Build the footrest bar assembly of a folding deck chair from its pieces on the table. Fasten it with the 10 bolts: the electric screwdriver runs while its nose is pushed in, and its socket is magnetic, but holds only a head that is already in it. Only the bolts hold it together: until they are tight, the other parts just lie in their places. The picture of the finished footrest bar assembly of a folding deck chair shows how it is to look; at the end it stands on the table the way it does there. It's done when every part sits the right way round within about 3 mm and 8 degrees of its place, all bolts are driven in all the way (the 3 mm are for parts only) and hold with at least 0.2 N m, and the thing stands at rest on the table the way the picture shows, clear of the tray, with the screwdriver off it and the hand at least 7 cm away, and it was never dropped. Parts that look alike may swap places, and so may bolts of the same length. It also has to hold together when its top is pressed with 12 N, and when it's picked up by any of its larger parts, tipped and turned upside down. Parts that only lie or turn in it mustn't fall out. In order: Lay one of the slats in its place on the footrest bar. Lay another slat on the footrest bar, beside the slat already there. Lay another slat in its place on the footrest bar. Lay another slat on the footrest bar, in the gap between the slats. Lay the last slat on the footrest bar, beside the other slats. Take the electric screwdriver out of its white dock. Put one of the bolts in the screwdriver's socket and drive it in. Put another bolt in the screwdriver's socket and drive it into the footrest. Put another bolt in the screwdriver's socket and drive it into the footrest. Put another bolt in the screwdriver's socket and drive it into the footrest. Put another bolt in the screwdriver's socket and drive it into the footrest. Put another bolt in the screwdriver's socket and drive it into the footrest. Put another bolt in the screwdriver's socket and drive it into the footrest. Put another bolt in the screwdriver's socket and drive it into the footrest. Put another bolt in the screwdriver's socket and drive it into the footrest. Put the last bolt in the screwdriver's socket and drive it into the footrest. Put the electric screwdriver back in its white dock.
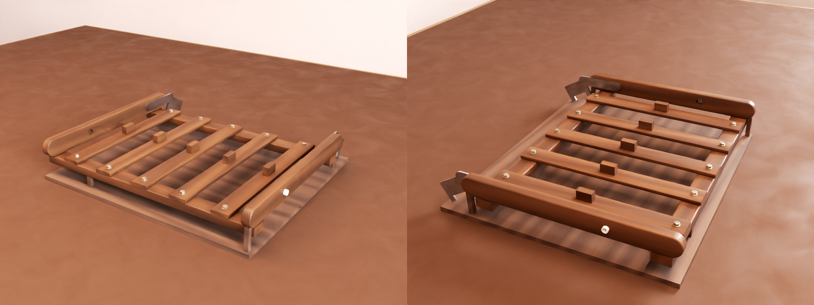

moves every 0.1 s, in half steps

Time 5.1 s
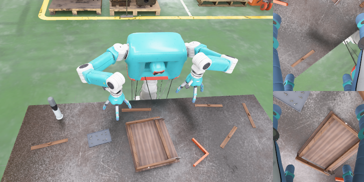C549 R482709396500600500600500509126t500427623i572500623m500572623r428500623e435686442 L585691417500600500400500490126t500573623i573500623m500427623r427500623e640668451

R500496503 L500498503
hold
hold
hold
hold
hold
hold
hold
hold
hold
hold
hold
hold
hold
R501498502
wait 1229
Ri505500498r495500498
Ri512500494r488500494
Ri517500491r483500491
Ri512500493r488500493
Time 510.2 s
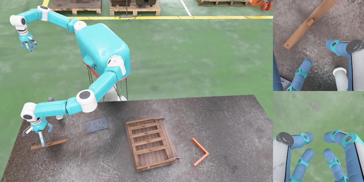C549 R312711528499600500403499478026t500480623i520500623m500520623r480500623e324677597 L373750379501600499404500471035t500524623i594500611m500476623r409500613e444690393

L503490500
L502484499
L502480499
L502486496
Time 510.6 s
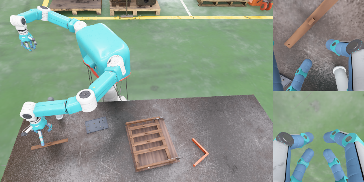C549 R312711528499600500403499478026t500480623i520500623m500520623r480500623e324677597 L373748378501600499404500471035t500524623i594500611m500476623r409500613e444689393

L503500490
L503524483
L503548476
L503560473
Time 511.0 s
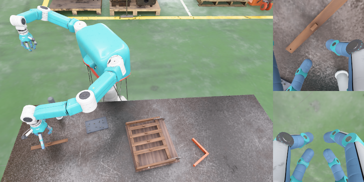C549 R312711528499600500403499478026t500480623i520500623m500520623r480500623e324677597 L373753375501600500404501471035t500524623i594500611m500476623r409500613e443692393

L506562477500502503500
L507556485
L507546493
L503530498500500500500
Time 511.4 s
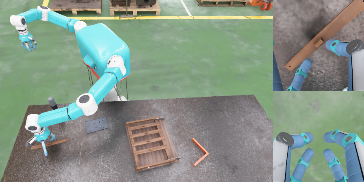C549 R312711528499600500403499478026t500480623i520500623m500520623r480500623e324677597 L375766371500600499404500472035t500524623i594500611m500476623r409500613e443699394

L501518502
L501508502
hold
hold
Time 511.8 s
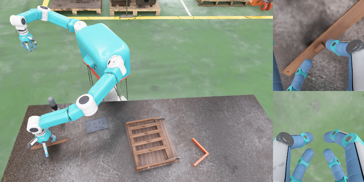C549 R312711528499600500403499478026t500480623i520500623m500520623r480500623e324677597 L375769371500600500404500472035t500524623i594500611m500476623r409500613e442701394

hold
hold
hold
hold
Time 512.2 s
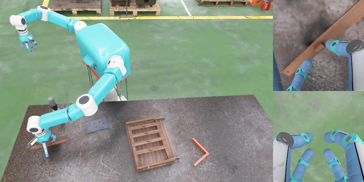C549 R312711528499600500403499478026t500480623i520500623m500520623r480500623e324677597 L375769371500600500404500472035t500524623i594500611m500476623r409500613e442701394

hold
hold
hold
hold
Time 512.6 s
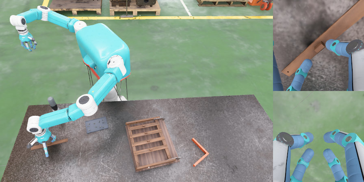C549 R312711528499600500403499478026t500480623i520500623m500520623r480500623e324677597 L375769371500600500404500472035t500524623i594500611m500476623r409500613e442701394

hold
hold
hold
hold
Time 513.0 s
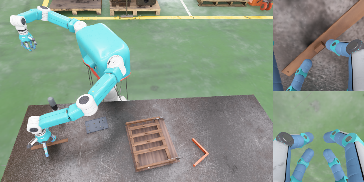C549 R312711528499600500403499478026t500480623i520500623m500520623r480500623e324677597 L375769371500600500404500472035t500524623i594500611m500476623r409500613e442701394

hold
hold
hold
hold
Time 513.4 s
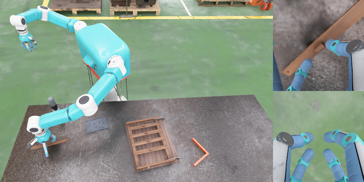C549 R312711528499600500403499478026t500480623i520500623m500520623r480500623e324677597 L375769371500600500404500472035t500524623i594500611m500476623r409500613e442701394

hold
hold
hold
hold
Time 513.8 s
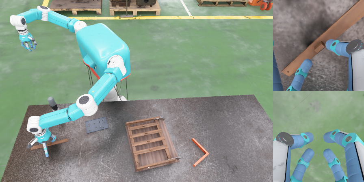C549 R312711528499600500403499478026t500480623i520500623m500520623r480500623e324677597 L375769371500600500404500472035t500524623i594500611m500476623r409500613e442701394

hold
hold
hold
hold
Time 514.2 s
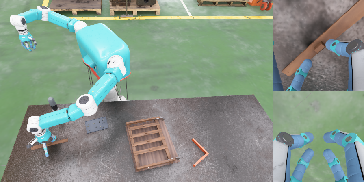C549 R312711528499600500403499478026t500480623i520500623m500520623r480500623e324677597 L375769371500600500404500472035t500524623i594500611m500476623r409500613e442701394

hold
hold
hold
hold
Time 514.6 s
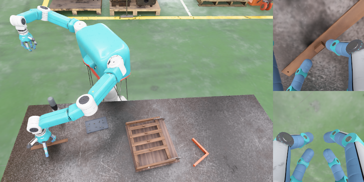C549 R312711528499600500403499478026t500480623i520500623m500520623r480500623e324677597 L375769371500600500404500472035t500524623i594500611m500476623r409500613e442701394

hold
hold
hold
hold
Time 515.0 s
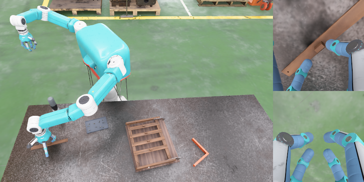C549 R312711528499600500403499478026t500480623i520500623m500520623r480500623e324677597 L375769371500600500404500472035t500524623i594500611m500476623r409500613e442701394

hold
hold
hold
hold
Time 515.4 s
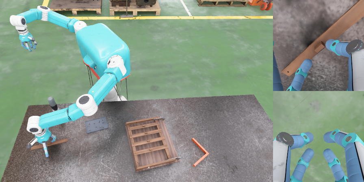C549 R312711528499600500403499478026t500480623i520500623m500520623r480500623e324677597 L375769371500600500404500472035t500524623i594500611m500476623r409500613e442701394

hold
hold
hold
hold
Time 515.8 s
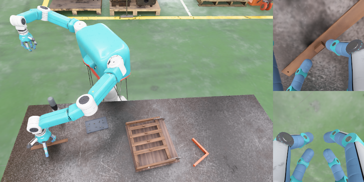C549 R312711528499600500403499478026t500480623i520500623m500520623r480500623e324677597 L375769371500600500404500472035t500524623i594500611m500476623r409500613e442701394

hold
hold
hold
hold
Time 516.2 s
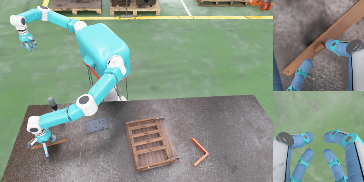C549 R312711528499600500403499478026t500480623i520500623m500520623r480500623e324677597 L375769371500600500404500472035t500524623i594500611m500476623r409500613e442701394

hold
hold
hold
hold
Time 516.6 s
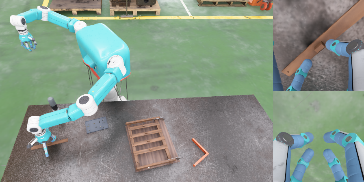C549 R312711528499600500403499478026t500480623i520500623m500520623r480500623e324677597 L375769371500600500404500472035t500524623i594500611m500476623r409500613e442701394

hold
hold
hold
hold
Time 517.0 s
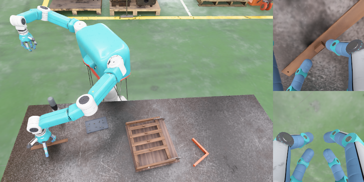C549 R312711528499600500403499478026t500480623i520500623m500520623r480500623e324677597 L375769371500600500404500472035t500524623i594500611m500476623r409500613e442701394

hold
hold
hold
hold
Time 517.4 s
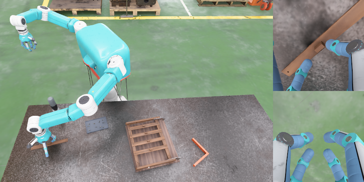C549 R312711528499600500403499478026t500480623i520500623m500520623r480500623e324677597 L375769371500600500404500472035t500524623i594500611m500476623r409500613e442701394

hold
hold
hold
hold
